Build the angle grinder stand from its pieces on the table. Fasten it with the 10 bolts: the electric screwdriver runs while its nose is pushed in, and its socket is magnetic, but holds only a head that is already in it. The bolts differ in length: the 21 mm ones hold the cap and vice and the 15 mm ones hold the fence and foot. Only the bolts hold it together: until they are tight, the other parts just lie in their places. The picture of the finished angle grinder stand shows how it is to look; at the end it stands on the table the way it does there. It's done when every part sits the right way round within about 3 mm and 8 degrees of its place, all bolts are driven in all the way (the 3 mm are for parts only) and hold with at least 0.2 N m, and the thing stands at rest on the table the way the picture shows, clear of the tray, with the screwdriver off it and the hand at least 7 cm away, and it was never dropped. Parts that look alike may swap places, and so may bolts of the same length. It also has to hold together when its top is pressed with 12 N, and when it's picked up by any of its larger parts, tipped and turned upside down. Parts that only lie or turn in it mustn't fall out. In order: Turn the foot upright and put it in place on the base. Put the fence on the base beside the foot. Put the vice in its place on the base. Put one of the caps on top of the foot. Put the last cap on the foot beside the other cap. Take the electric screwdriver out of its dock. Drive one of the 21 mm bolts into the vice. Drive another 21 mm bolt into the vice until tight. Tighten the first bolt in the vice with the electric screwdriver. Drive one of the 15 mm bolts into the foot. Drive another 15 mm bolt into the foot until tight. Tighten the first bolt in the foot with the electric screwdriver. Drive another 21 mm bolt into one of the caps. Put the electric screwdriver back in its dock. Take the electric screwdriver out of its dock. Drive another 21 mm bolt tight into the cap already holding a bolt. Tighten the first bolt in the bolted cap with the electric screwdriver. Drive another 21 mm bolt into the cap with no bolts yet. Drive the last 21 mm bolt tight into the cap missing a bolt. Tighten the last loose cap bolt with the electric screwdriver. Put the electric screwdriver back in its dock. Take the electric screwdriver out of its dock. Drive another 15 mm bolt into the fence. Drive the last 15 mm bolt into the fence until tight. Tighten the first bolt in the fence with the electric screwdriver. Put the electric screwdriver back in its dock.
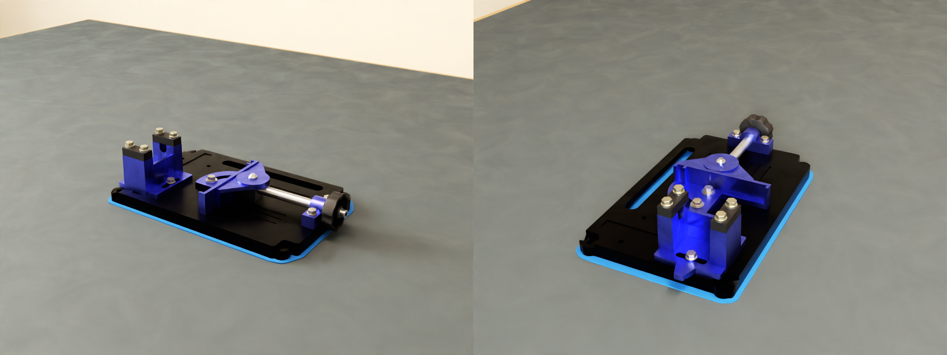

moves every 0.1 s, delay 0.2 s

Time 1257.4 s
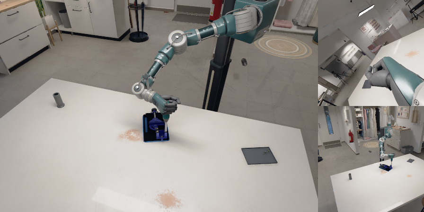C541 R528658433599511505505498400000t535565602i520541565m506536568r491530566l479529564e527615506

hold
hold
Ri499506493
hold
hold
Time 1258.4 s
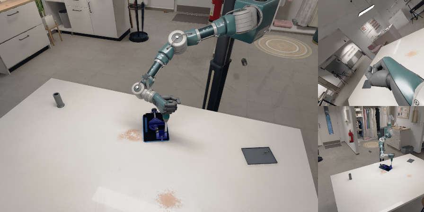C541 R528658433599511505505498400000t535565602i520541565m506536568r491530566l479529564e528615506

hold
hold
hold
hold
hold
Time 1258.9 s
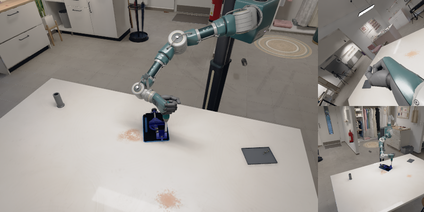C541 R528658433599511505505498400000t535565602i520541565m506536568r491530566l479529564e528615506

hold
hold
hold
hold
hold
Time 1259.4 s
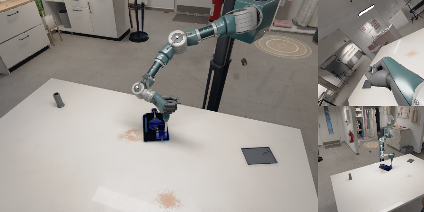C541 R528658433599511505505498400000t535565602i520541565m506536568r491530566l479529564e528615506

hold
hold
hold
hold
hold
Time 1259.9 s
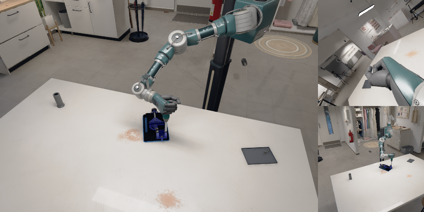C541 R528658433599511505505498400000t535565602i520541565m506536568r491530566l479529564e528615506

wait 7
R502500501
R502495501500499500500
R502489501500499501500
R502482500499500501500e497494507
R502477501l499510484
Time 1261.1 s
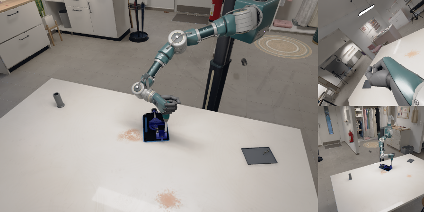C541 R528657433599511506506499400000t535565602i520541565m505536568r491530566l479529565e527614507

R503479502m499507487
R503485501
hold
R502497500
hold
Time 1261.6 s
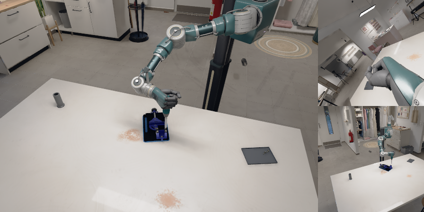C541 R528649434599511505506497400000t535565602i520541565m505536569r491530566l479529565e525609511

hold
hold
hold
B498498497
Rm500507487r499513488 B492493489
B484485477
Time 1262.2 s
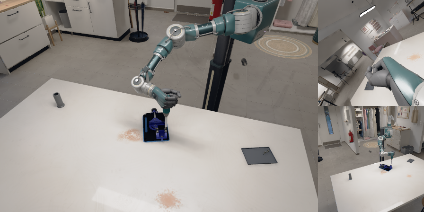C541 R528649434599511505506497400000t535565602i520541565m505536569r491530566l479529565e525609511

B476477465
B468470454
B461465446
B456462440
B453460435
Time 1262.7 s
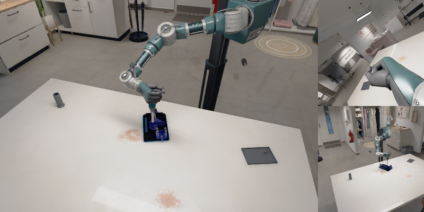C541 R501649446599511495495498400000t535565602i520541565m505536569r491531566l479529565e503609526

B452458432
Rr498512487 B451458432
B453459434
Rl499510483 B455462438
B460465444
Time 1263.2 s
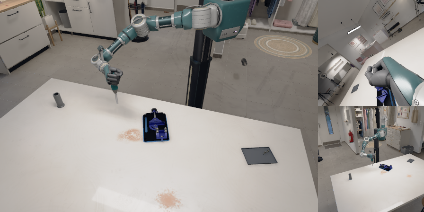C541 R452649479596511474474497403000t535565602i520541565m505536568r491531566l479529565e474609554

B466470452
B474475462
B481482473
B490490485
B496496494
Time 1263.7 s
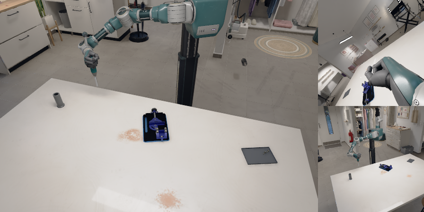C541 R413649520589511456456497410000t535565602i520541565m505536568r491531566l479529564e449609590

B499495495
B498490490
B496482481
B493476474
B491470469
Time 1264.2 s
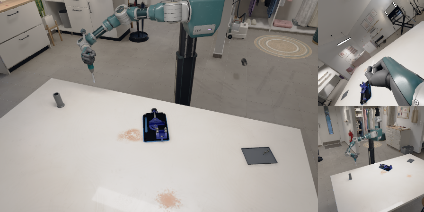C541 R408648525587511453453497412000t535565602i520541565m505536568r491531566l479529564e444609594

R501499500r499513487 B489466464
Rm500507487l500510483 B488462460
Ri500506492 B487459456
B487456453
B486454450
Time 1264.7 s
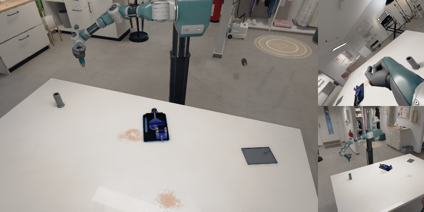C541 R385649546581511442442497418000t535565602i520541565m505536568r491531566l479529564e429609611

B486453449
B485452449
B486453450
B486455452
Ri500506493 B487458454
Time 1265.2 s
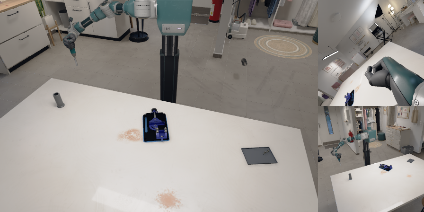C541 R357649580570511429429497430000t535565602i520541564m506536568r491531566l480529564e412609636

B488460458
B489464462
B491469467
B492474472
Rl499510484 B494479478
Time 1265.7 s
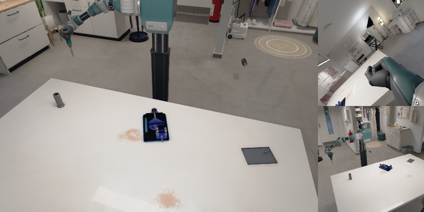C541 R339649613558511419419497441000t535565602i521541564m506536568r491531565l480529564e402609660

Rm500507488 B496485484
B498492491
hold
hold
hold
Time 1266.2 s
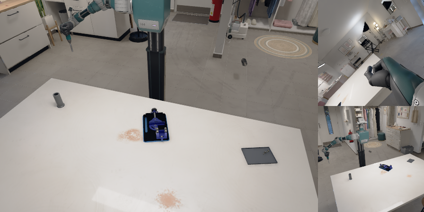C541 R333649627553511416416497446000t535565602i521541564m506536568r491531565l479529564e399609668

R501499499501500500500
hold
Rr498512487
hold
hold
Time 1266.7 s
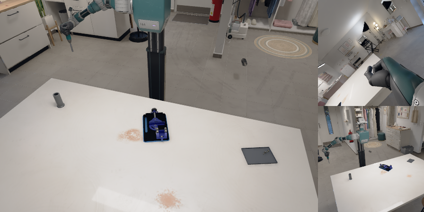C541 R333649627553511416416498446000t535565602i521541564m506537568r491531565l479529564e399609667

hold
Ri499507493
hold
hold
Rm499507488
hold
hold
Rl499510484
hold
hold
hold
hold
hold
hold
Ri500507493m500507488
hold
hold
hold
hold
Rr499513488
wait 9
Rr498512487
hold
hold
R502494498
R502489498
R502484497
R501481495502500501500
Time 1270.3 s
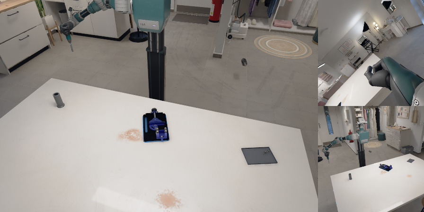C541 R333648627553511416416498446000t535565602i520541564m505537568r491531565l479529564e400607668

R503480482503500503500
R505480467505499506500
R507482455506499508500
R508485450507499508500
R509487448507499508500e501487501
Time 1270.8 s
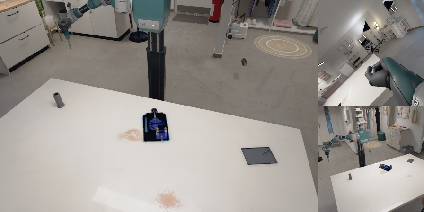C541 R334639618553517417416496445000t535565602i520541564m505537568r491531565l479529564e403598671

R510489448507498508500
R512490448506498509500
R514494446506498508500
R513492446505498508500
R512492447505497508500e487497491
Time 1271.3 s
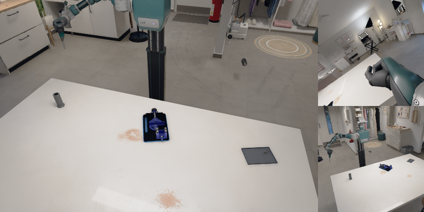C541 R339634593553533421419490442000t535565602i520541564m505537568r491531565l479529564e403591671

R511493448504497508500l500510484
R512495447504497507500
R513494447503497506500
R514496447503497506500
R513496448502497506500
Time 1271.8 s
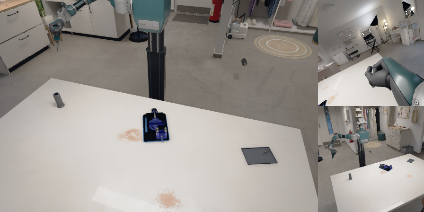C541 R345632566552544427424484436000t535565602i520541564m505537568r491531565l479529564e395589666

R512496449501496505500l499510484e475506478
R511495449500496504500
R511493449500497504500
R511493449499498503500
R509494448499498502500
